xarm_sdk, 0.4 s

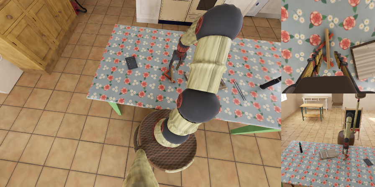R 504 -290 854, 1 -1 -100, -35 -94 0, 45. Base. Camera 33 169 1632, 38 -13 -91, -31 -95 0
arm.set_servo_cartesian([503.7, -290.1, 853.8, 179.9, -0.7, -20.7])
arm.set_gripper_position(292)
base.move(0.0, 0.0, 0.0)

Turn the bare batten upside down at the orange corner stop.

arm.set_servo_cartesian([503.4, -289.0, 834.3, 180.0, -0.6, -20.3])
arm.set_gripper_position(215)
